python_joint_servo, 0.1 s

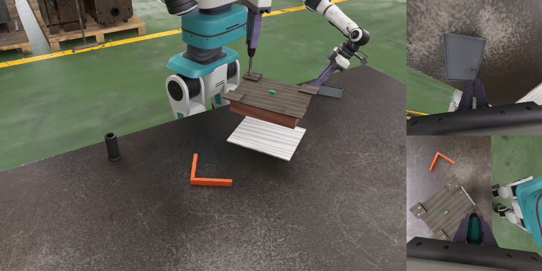R joints 102 41 -80 121 -72 101 -158, 343 -145 325, -2 -2 -100, -87 49 0, 27. L joints 57 40 -71 66 -86 92 59, 434 242 44, -40 -31 -86, 60 -80 1, 8. Torso joints 407. Base. Camera 1045 -1125 802, -56 58 -59, 72 69 0
right.servo_j([1.777, 0.714, -1.401, 2.119, -1.259, 1.769, -2.757])
right.gripper.move(0.027)
left.servo_j([0.993, 0.690, -1.233, 1.150, -1.495, 1.608, 1.032])
left.gripper.move(0.008)
torso.move(0.407)
base.move(0.000, 0.000, 0.000)

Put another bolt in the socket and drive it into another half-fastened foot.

right.servo_j([1.780, 0.718, -1.415, 2.120, -1.260, 1.756, -2.588])
right.gripper.move(0.000)
left.servo_j([0.993, 0.689, -1.233, 1.149, -1.495, 1.608, 1.031])
left.gripper.move(0.009)
